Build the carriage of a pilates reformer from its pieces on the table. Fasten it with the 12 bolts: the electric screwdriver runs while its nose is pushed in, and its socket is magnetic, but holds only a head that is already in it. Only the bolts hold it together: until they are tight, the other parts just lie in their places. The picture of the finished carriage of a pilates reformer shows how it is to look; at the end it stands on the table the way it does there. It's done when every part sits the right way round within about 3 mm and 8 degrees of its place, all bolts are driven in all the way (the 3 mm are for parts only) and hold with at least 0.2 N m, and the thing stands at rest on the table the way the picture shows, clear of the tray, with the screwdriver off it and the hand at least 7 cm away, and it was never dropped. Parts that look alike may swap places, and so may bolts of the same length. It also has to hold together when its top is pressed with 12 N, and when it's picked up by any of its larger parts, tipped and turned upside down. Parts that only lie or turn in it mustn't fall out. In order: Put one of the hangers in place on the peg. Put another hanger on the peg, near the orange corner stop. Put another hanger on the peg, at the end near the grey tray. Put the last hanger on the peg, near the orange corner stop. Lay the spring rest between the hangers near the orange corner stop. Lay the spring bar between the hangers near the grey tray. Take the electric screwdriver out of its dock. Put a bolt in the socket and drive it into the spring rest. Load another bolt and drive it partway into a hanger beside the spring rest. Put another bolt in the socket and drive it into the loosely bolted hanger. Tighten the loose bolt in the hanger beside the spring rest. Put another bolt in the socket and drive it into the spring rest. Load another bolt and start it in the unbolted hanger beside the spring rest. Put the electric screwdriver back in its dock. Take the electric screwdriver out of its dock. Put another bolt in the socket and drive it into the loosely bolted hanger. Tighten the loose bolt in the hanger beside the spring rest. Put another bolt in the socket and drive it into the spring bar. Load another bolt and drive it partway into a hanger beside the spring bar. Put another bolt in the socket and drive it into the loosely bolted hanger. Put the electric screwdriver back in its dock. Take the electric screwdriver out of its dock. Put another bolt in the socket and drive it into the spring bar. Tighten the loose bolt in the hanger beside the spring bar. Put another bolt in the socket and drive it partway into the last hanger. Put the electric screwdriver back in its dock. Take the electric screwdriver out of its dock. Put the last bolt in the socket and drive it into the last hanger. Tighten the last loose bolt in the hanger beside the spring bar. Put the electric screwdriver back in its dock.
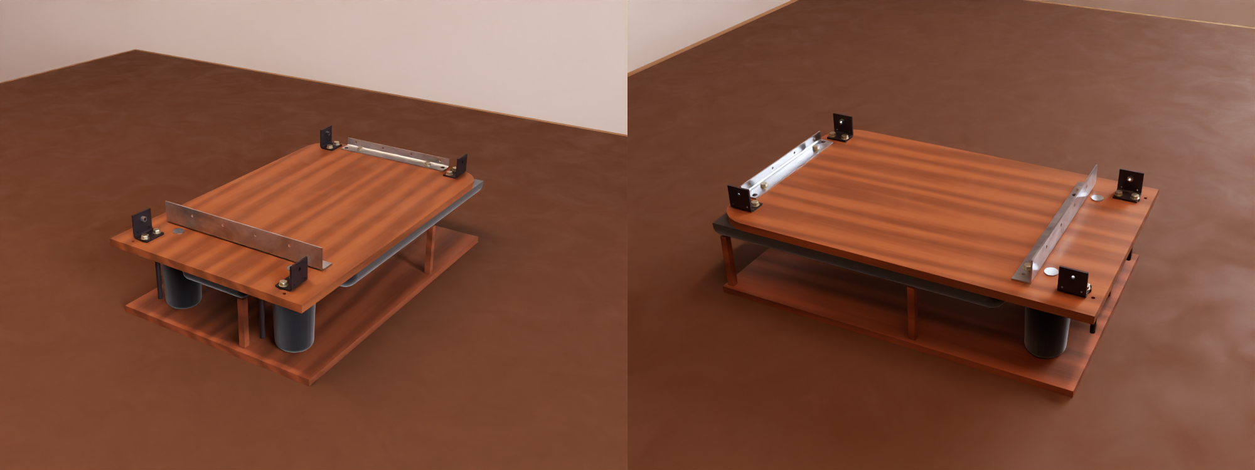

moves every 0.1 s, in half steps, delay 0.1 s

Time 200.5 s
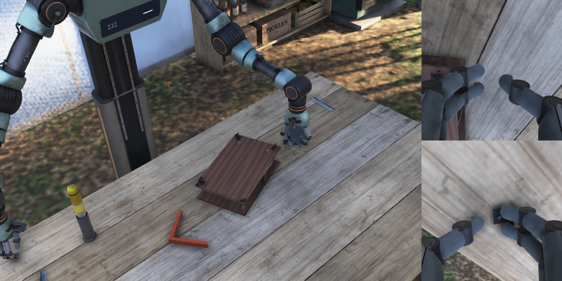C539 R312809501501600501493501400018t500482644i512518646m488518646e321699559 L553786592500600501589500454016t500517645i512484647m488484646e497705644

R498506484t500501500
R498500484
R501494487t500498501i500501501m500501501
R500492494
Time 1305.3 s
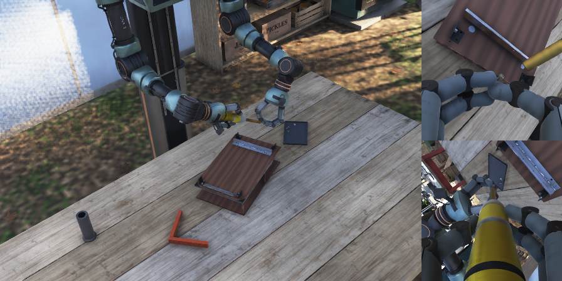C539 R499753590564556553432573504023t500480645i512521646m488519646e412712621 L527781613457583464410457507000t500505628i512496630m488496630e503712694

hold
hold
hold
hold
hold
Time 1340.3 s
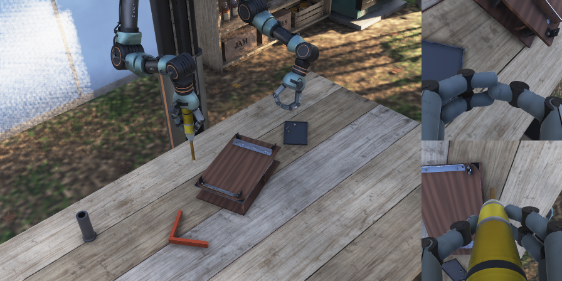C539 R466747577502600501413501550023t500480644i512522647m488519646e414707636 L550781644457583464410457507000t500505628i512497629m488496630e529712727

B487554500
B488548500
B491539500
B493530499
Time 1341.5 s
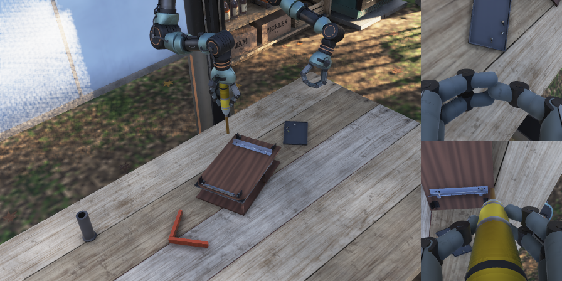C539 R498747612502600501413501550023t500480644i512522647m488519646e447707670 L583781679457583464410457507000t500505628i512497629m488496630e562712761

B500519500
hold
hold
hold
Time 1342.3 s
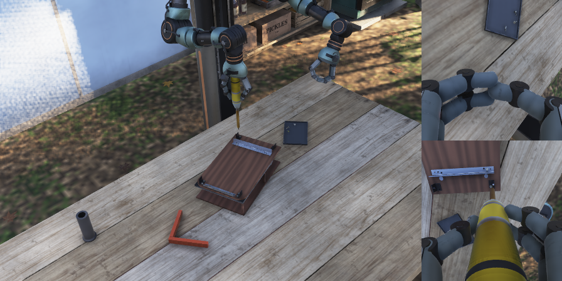C539 R504747617502600501413501550023t500480644i512522647m488519646e450707673 L588781683457583464410457507000t500505628i512497629m488496630e565712764

hold
hold
hold
hold
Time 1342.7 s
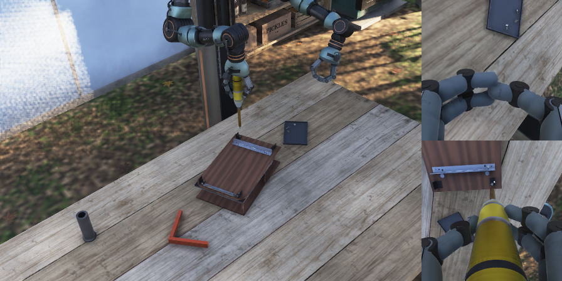C539 R503748616502600501413501550023t500480644i512522647m488519646e450707673 L588781683457583464410457507000t500505628i512497629m488496630e565712764

hold
hold
hold
hold
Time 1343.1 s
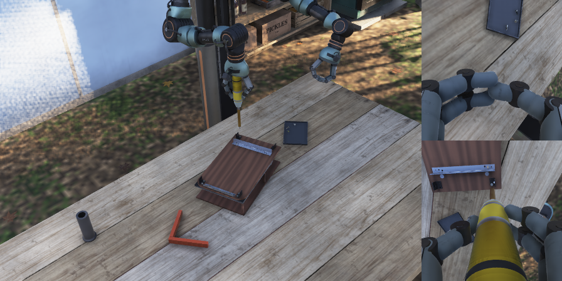C539 R504747617502600501413501550023t500480644i512522647m488519646e450707673 L588781683457583464410457507000t500505628i512497629m488496630e565712764

hold
hold
hold
hold
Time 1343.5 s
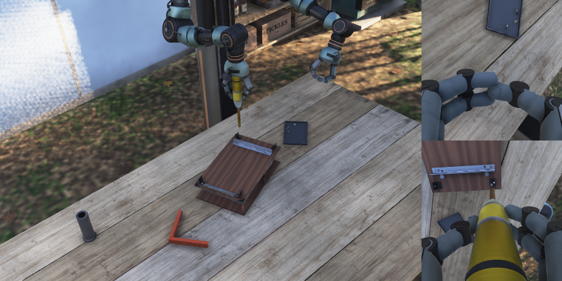C539 R503748617502600501413501550023t500480644i512522647m488519646e450707673 L588781683457583464410457507000t500505628i512497629m488496630e565712764

hold
hold
hold
hold
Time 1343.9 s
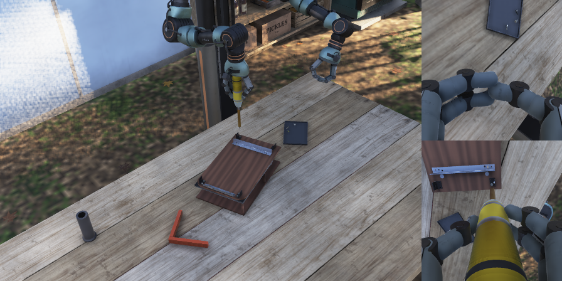C539 R504747617502600501413501550023t500480644i512522647m488519646e450707673 L588781683457583464410457507000t500505628i512497629m488496630e565712764

hold
hold
hold
hold
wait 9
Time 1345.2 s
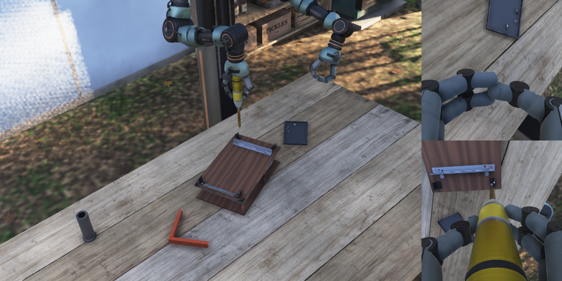C539 R504747617502600501413501550023t500480644i512522647m488519646e450707673 L588781683457583464410457507000t500505628i512497629m488496630e565712764

hold
hold
hold
hold
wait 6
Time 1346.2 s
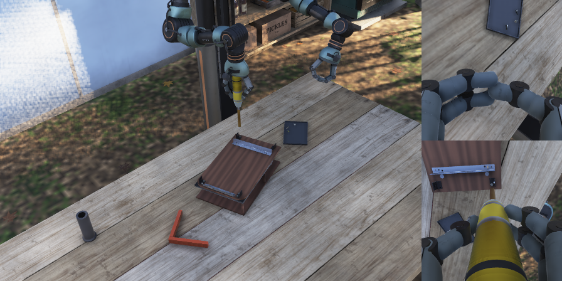C539 R504747617502600501413501550023t500480644i512522647m488519646e450707673 L588781683457583464410457507000t500505628i512497629m488496630e565712764

hold
hold
hold
hold
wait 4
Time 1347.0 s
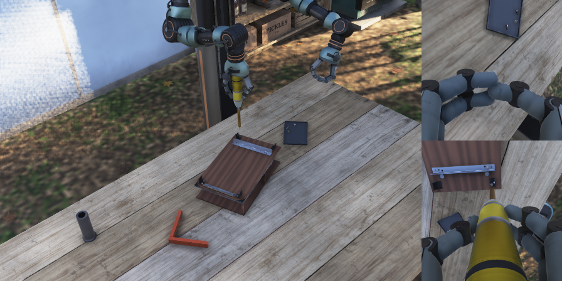C539 R504747617502600501413501550023t500480644i512522647m488519646e450707673 L588781683457583464410457507000t500505628i512497629m488496630e565712764

hold
hold
hold
hold
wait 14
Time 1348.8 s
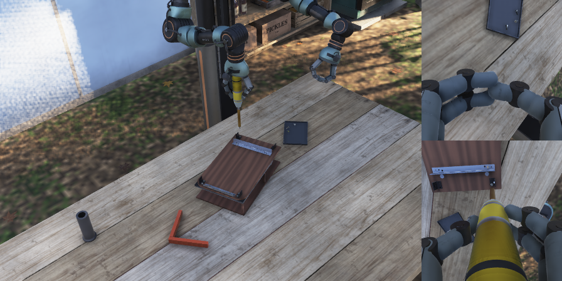C539 R504747617502600501413501550023t500480644i512522647m488519646e450707673 L588781683457583464410457507000t500505628i512497629m488496630e565712764

hold
hold
hold
hold
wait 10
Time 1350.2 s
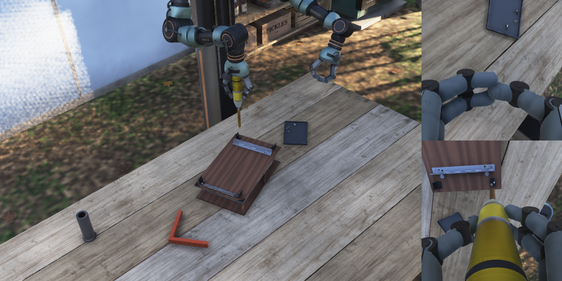C539 R504747617502600501413501550023t500480644i512522647m488519646e450707673 L588781683457583464410457507000t500505628i512497629m488496630e565712764

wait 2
R499498502
R497506497
R495516491
R494522489
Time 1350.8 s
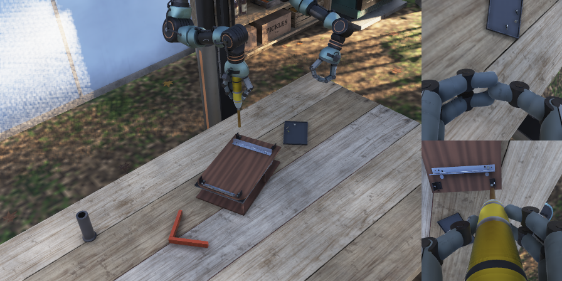C539 R503749616502600501413501550023t500480644i512522647m488519646e449707673 L588781683457583464410457507000t500505628i512497629m488496630e565712764

R494522489
R494520493
R498514499
R499512502
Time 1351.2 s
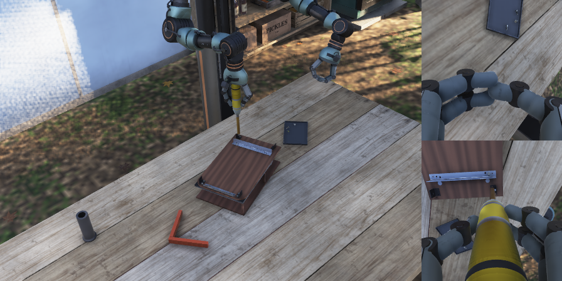C539 R502755613502600502413501550023t500480644i512522647m488519646e450707673 L588781683457583464410457507000t500505628i512497629m488496630e565712764

R499510502
hold
hold
hold
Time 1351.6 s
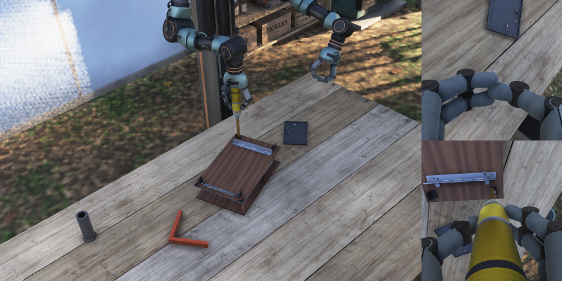C539 R502757613502600501413501550023t500480644i512522647m488519646e450707673 L588781683457583464410457507000t500505628i512497629m488496630e565712764

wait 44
R498498504
hold
hold
R499498502
hold
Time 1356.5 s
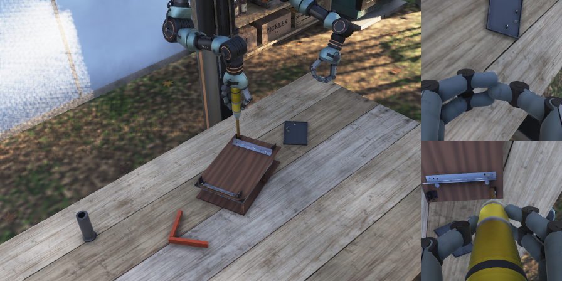C539 R502757613502600501413501550023t500480644i512522647m488519646e450707673 L588781683457583464410457507000t500505628i512497629m488496630e565712764

R501498503
R501498503
hold
hold
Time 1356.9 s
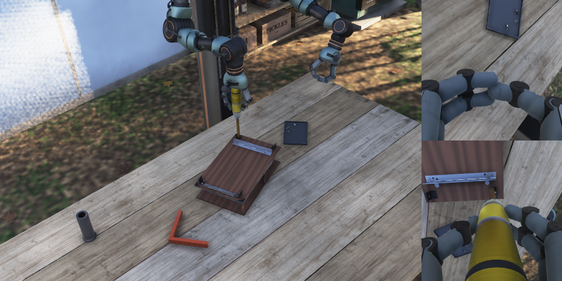C539 R502758613502600501413501550023t500480644i512522647m488519646e450707673 L588781683457583464410457507000t500505628i512497629m488496630e565712764

hold
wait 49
R498498504
hold
R499498502
